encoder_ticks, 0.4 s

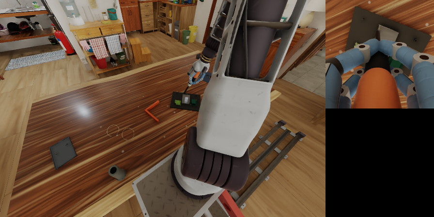R joints 50 28 111 23 40 47, 673 -354 923, 22 13 -97, -39 -90 -21, 0, tips 20 -6 145, 18 5 146, -18 4 145, -18 -9 146. Torso joints 388. Base. Head -34 50. Camera 284 147 1355, 53 -36 -77, -56 -83 0
2614,2363,3316,2310,2509,2583,0,20,-6,145,18,5,146,-18,4,145,-18,-9,146,388,0,0,2048,1660,2617

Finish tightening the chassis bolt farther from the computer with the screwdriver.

2496,2374,3253,2048,2564,2831,0,18,3,141,18,-11,137,-18,-10,138,-18,6,138,388,0,0,2048,1661,2617
